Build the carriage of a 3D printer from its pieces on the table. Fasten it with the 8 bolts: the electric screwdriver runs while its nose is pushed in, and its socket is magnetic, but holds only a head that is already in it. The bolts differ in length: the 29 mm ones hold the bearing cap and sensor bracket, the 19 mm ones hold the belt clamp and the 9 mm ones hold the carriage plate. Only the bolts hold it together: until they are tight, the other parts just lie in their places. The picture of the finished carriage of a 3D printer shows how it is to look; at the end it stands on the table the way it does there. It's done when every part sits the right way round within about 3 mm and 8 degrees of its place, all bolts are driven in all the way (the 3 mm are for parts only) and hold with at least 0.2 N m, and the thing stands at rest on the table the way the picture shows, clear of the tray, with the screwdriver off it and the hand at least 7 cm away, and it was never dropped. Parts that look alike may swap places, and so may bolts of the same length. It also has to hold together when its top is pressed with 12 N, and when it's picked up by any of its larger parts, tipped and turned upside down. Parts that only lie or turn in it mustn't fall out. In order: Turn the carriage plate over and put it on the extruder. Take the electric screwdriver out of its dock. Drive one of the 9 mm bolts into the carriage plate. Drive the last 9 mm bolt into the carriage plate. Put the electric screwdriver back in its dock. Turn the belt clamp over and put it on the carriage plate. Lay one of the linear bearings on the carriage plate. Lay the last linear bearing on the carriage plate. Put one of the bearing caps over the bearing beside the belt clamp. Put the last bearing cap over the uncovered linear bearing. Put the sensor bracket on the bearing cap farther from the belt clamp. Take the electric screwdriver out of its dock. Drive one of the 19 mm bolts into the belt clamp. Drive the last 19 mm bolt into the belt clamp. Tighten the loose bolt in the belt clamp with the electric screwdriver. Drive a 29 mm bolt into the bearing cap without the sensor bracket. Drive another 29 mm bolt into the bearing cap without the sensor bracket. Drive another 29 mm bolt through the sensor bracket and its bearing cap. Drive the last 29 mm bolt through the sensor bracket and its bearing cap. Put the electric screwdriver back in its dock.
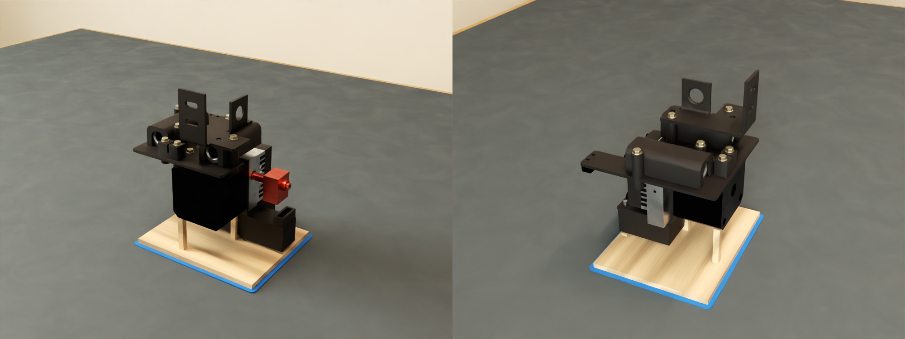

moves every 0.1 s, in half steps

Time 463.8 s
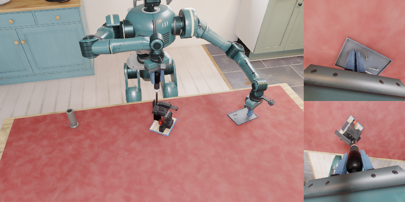C542 R505689490503600501416503446034e432641495 L643754495503600503423504436003e625695571

R500504500500464500500
R500502500500470500500
R500502500500496500500
R500502500500522500500
R500502500500536500500
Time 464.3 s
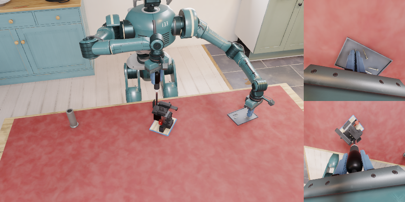C542 R505689490503600501418503443034e433642495 L643754495503600503423504436003e625695571

R500500500500538500500
R500500500500538500500
R500500500500536500500
R500502500500536500500
R500502500500538500500
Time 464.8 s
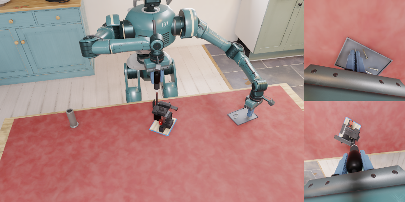C542 R505689491503600500403503474034e432641495 L643754495503600503423504436003e625695571

R500502500500538500500
R500502500500536500500
R500502500500536500500
R501502498500538500500
R501500498500536500500
